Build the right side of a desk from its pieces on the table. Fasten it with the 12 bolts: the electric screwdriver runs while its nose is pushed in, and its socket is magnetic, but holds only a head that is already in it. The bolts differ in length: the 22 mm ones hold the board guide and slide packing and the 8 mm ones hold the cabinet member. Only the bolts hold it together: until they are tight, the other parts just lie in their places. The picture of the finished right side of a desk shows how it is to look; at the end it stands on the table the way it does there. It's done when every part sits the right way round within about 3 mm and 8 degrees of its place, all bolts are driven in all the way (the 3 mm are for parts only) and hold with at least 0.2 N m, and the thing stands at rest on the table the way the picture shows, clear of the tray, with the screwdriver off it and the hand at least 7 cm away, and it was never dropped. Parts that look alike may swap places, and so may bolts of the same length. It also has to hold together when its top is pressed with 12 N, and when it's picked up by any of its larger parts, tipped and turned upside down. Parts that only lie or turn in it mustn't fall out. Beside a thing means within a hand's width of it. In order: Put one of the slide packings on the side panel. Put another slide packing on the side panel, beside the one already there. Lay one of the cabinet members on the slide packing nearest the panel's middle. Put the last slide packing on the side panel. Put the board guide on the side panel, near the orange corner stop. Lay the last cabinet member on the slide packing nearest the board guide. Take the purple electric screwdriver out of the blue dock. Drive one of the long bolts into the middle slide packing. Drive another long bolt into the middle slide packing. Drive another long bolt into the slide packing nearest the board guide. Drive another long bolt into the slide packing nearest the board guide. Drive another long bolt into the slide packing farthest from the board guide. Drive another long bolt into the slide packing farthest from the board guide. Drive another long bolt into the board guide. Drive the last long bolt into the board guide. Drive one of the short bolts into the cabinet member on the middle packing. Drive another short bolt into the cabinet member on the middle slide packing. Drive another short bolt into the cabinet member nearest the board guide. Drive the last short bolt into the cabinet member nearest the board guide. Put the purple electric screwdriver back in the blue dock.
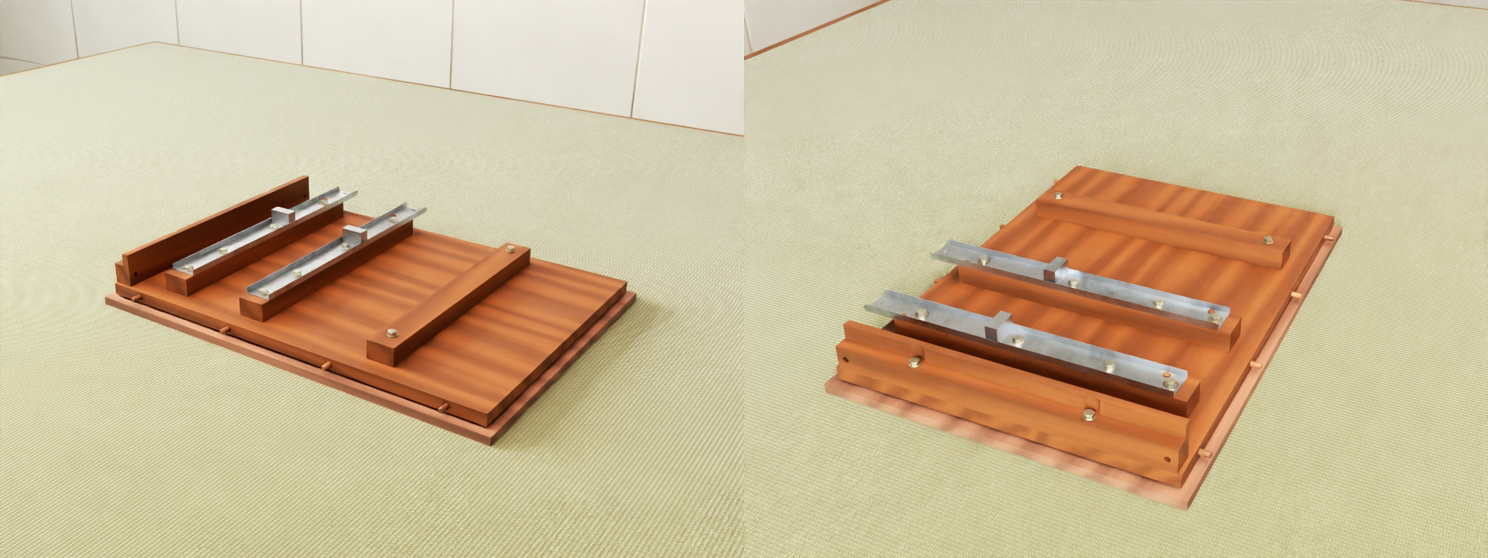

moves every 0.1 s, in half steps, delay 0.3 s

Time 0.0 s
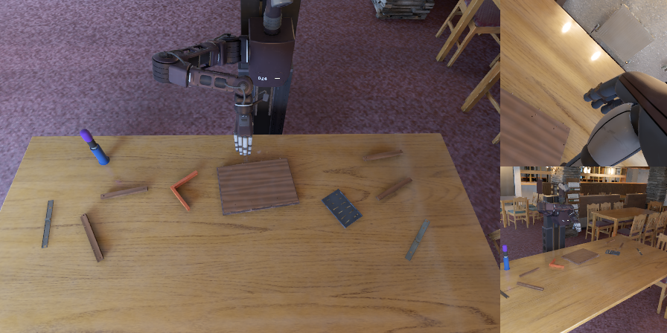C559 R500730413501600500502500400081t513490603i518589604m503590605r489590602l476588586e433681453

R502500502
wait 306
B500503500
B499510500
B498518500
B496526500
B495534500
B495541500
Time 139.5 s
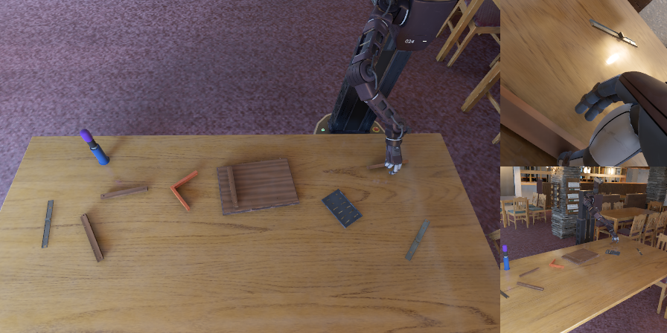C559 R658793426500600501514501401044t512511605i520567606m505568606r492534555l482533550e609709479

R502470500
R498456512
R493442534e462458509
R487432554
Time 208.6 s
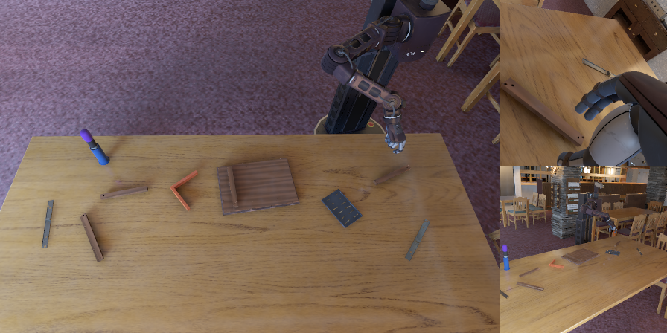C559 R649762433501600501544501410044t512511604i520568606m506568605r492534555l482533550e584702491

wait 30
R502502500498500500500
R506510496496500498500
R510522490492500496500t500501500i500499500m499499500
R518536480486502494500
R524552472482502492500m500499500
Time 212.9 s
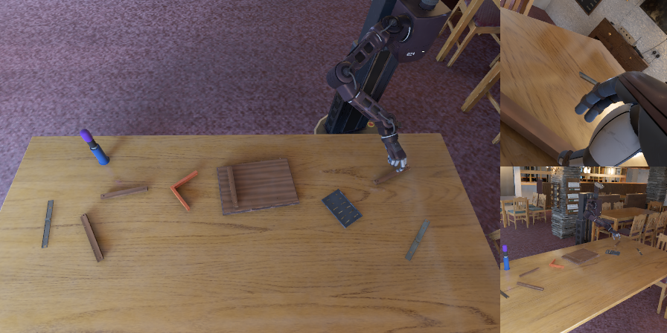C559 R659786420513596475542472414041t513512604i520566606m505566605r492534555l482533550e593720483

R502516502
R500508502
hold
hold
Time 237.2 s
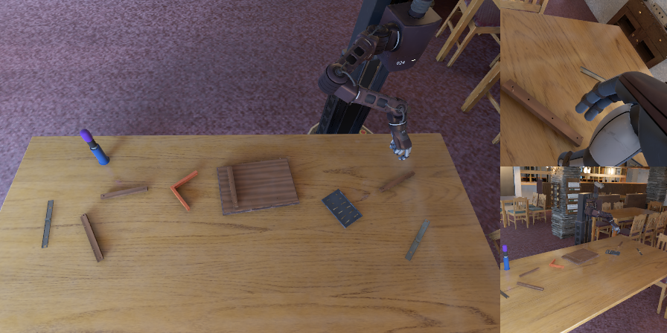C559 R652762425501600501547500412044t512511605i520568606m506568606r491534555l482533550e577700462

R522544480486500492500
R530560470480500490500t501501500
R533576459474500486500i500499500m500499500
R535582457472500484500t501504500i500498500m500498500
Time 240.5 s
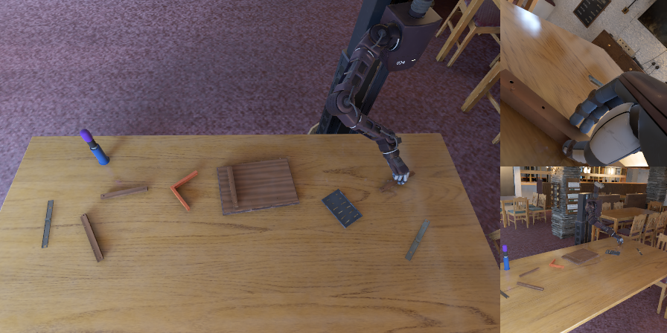C559 R664794410516595472545468417015t513523604i520551606m505550605r492534552l482533547e590727458

Rt500505499i500496499m500496499
hold
R502502500502500502500
R502502498508500504500
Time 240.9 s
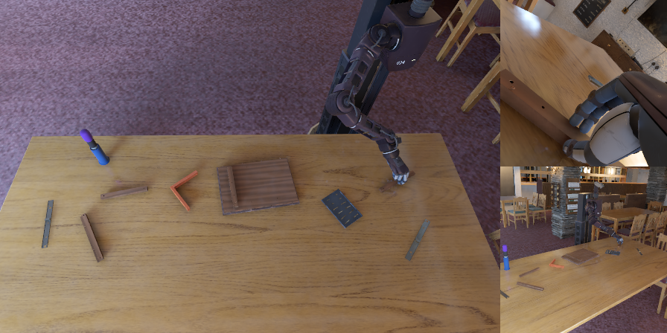C559 R664794410516595472545468417014t513523604i520549605m506550606r492535551l482534546e590727458

R502502496516500508500
R504502494526500514500
R504502492532500518500e535448463
R504502492534500519500
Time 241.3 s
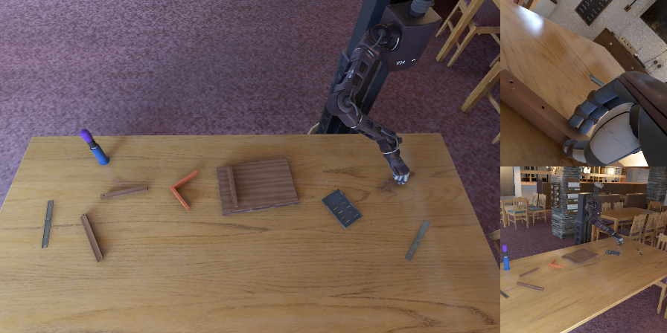C559 R664794410514596476546473415013t513523604i520548605m506550605r492535551l482534546e591725457

R504502492534500519500
R504502492536500519500
R504502490536500519500
R504502490534500519500e554470477
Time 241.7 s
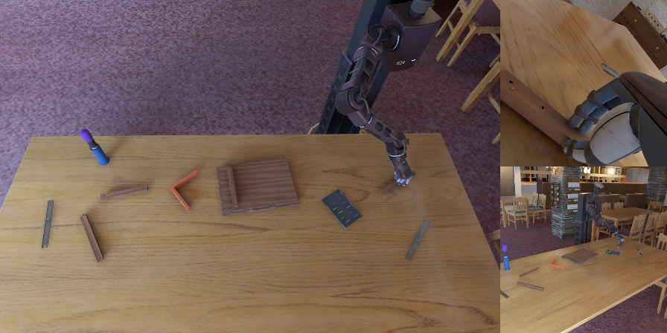C559 R664794409502600497548496412013t513523604i520548605m506550605r492535551l482534546e598715450

R504504492532500520500
R504504492534500519500
R504504492534500519500
R506502492534500517500
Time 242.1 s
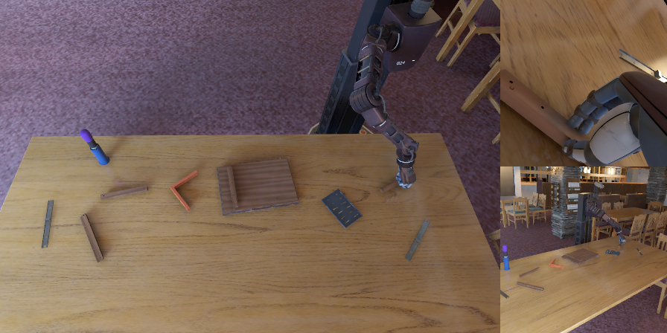C559 R665794408490598520547522414013t513523604i520548605m506549605r492535551l482534546e608708445

R506502492534500517500
R506504492534500517500
R506502494530500518500
R506502498524500514500
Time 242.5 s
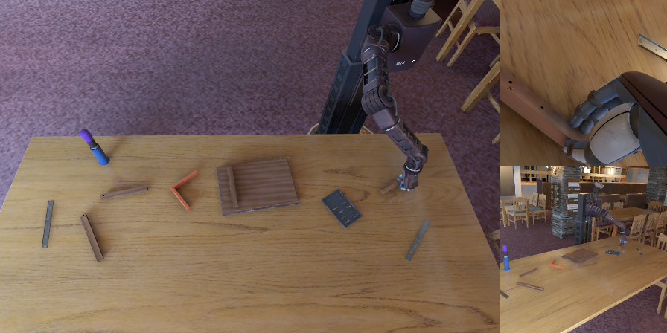C559 R665794406479588541542547422013t513523604i520548605m506549606r492535551l482534546e619710443

R506500500514500508500
hold
hold
R500498502500500500500
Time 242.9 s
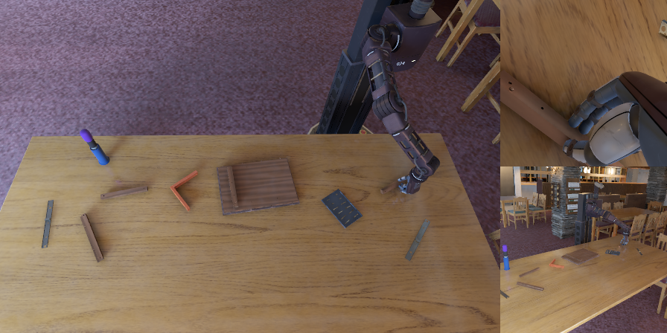C559 R666795406471578556537563432013t513523604i520548605m506550606r492535551l482534546e630716444

hold
hold
hold
R502498502498500500500t500503499i499499500m500498499
R502498500492500498500t500501500i500499500m500499500
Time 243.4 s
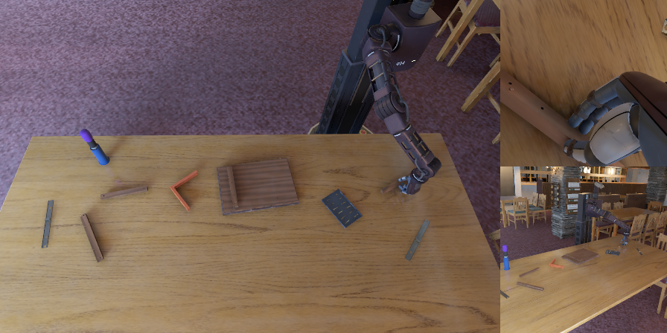C559 R666794406471577556537563432013t513523604i520548605m506550606r492535551l482534546e631716444

R502496498486500492500t500498500i500501500m500501500
R502494496478500488500t500496500i500504500m500503500
R504492496470500484500t500499500i500502500m500502500
R504492496466500483500t500495500i500510500m500509500r500500501l500500501e450466501
R506492496464500481500i500510500m500509499r500499502l500499502
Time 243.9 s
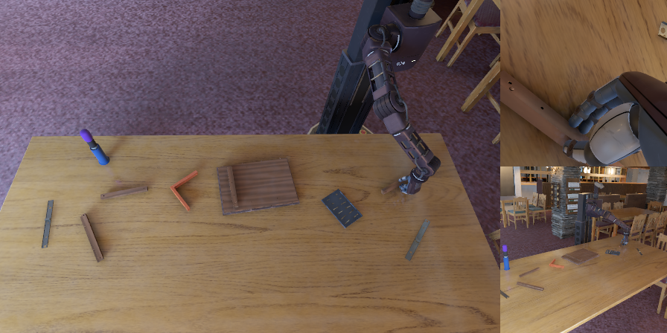C559 R666794405473582551539558428014t513523604i520548605m506550606r492535551l482534546e626714443

R506492498464500479500i500509500m500508499r500499503
R506494498464500479500t500497500i500506500m499505500l501499502e446500509
R504494496464500481500i500504500m499504500r500500502
R504494496464500481500t500495500i500505500m500505500l500500501
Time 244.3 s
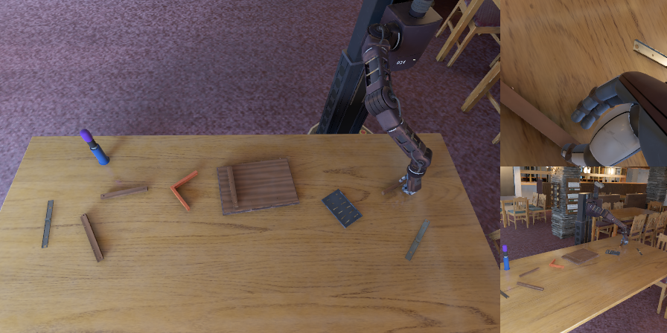C559 R667793403484594531544535418028t513518604i520558605m506559605r492534553l482533548e617708444

R506490496472500484500m500504500l500500501
R504490498480500488500t500496500i500504500m500503500
R500492506488500494500m500502500
R492496516t500499500
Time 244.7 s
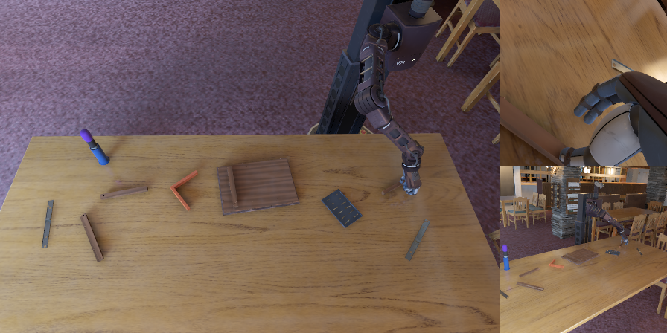C559 R668792401497600508548508412039t512514604i520565605m505565605r492534555l482533549e607710446

R490506520
R492514518
R498516508
R502514498
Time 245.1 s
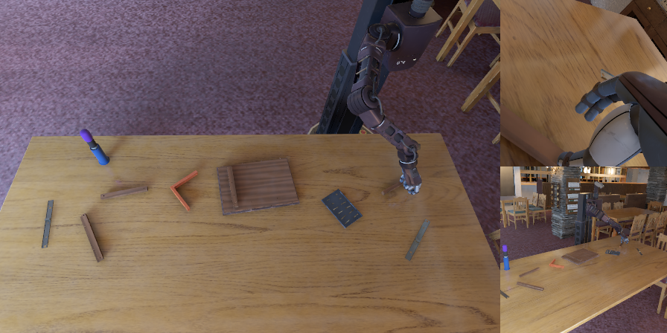C559 R668791402501600501548500412044t512511604i520568605m505568605r492534555l482532550e603712447

R506508490
R510500488
R510494488
R510494486
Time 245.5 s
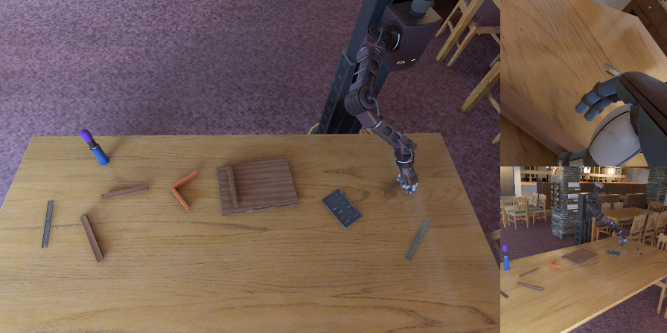C559 R667794403501600501548500412044t512511604i520568605m505568605r492534555l482532550e604714447

R510496486
R510496486
R508492488
R506486492
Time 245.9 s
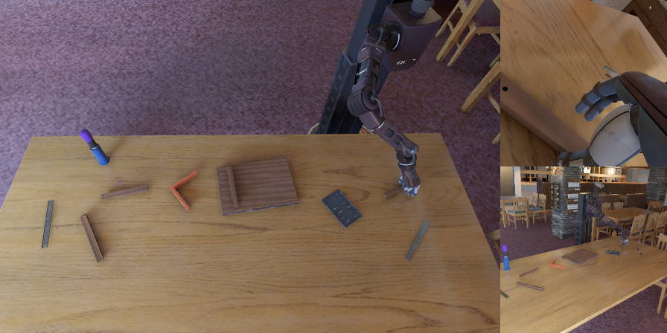C559 R669794400501600501548500412044t512511604i520568605m505568605r492534555l482532550e607714447

R504474498
R496458508e486468500
R484442526
R471430544
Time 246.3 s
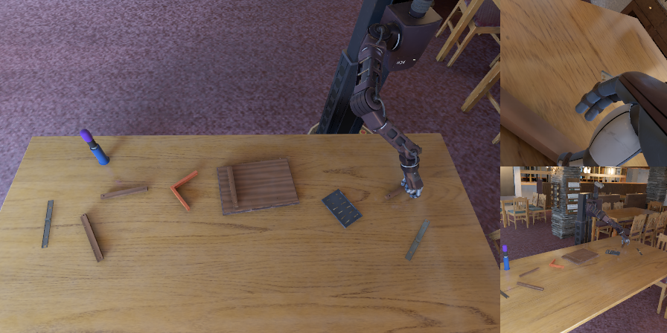C559 R670792398501600501548501412044t512511604i520568605m505568605r492534555l482532550e608712446

R463424557
R461420561
R461422563
R465428559e440458533
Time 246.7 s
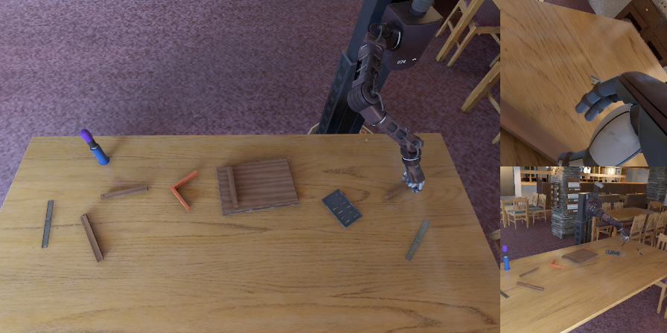C559 R667780403501600500548500412044t512511604i520568605m505568605r492534555l482532550e598704449

R471442548
R479458534
R488480518
R496490506
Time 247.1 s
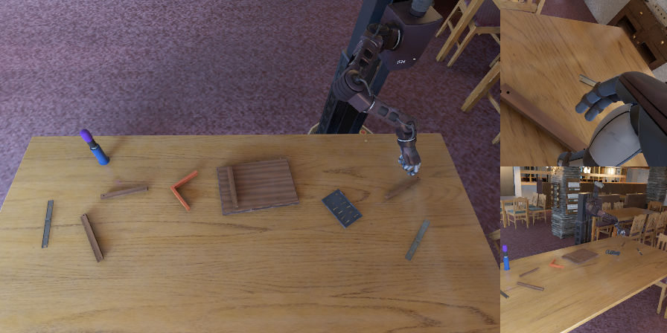C559 R659766414501600500547500412044t512511604i520568605m505568605r492534555l482532550e586696455

hold
hold
hold
hold
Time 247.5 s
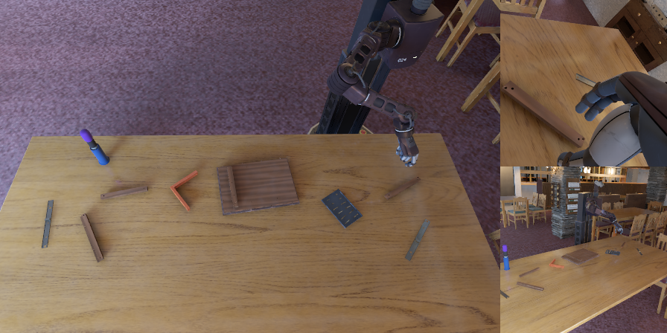C559 R656762417501600500548500412044t512511604i520568605m505568605r492534555l482532550e584695456

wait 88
B500500501
B498495510
B495488527
B492480545
B491475557
B491472561
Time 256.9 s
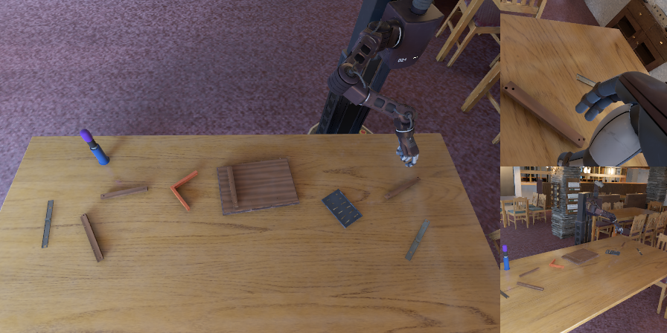C559 R658762417500600501549500413044t512511604i520568605m505568605r492534555l482532550e584695454

B491474557
B492479547
B495487531
hold
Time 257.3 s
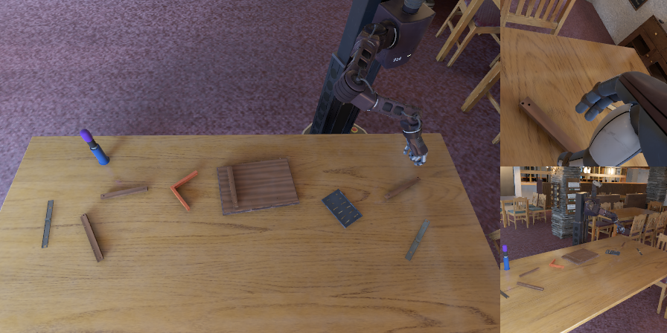C559 R668762419501600501563500422044t512511604i520568605m505568605r492534555l482532550e590695443

hold
hold
hold
hold
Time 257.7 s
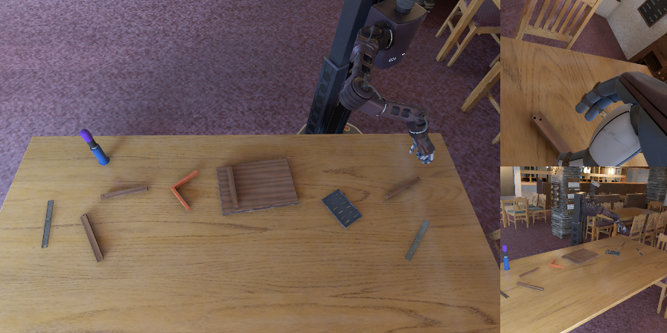C559 R673762420500600501569500427044t512511604i520568605m505568605r492534555l482532550e593695439

hold
hold
hold
hold
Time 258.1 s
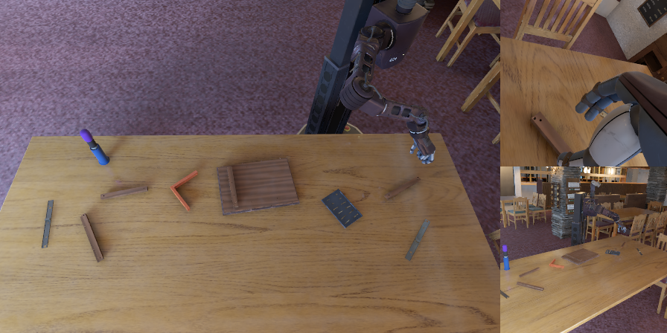C559 R673762420500600501569500427044t512511604i520568605m505568605r492534555l482532550e592695439

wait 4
R498498502500502500500
R490498500500504500500
R476500498500510500500
R456500497500518500500
R444500495500524500500
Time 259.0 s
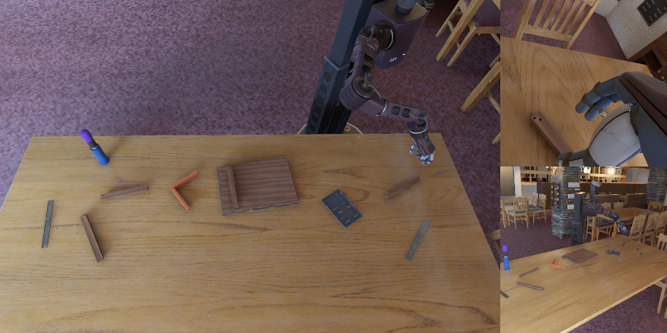C559 R672762420500600501568500426044t512511604i520568605m505568605r492534555l482532550e592695439

R440500493500526500500
R450500495500522500500
R464500497500516502500
R480500498500510502500
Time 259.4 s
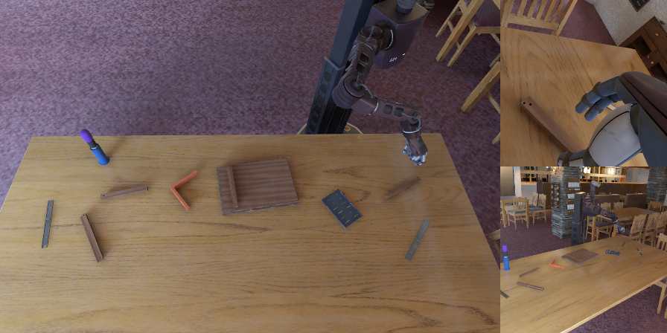C559 R662762418501600501557500418044t512511604i520568605m505568605r492534555l482532550e584696443

R492498500
hold
hold
hold
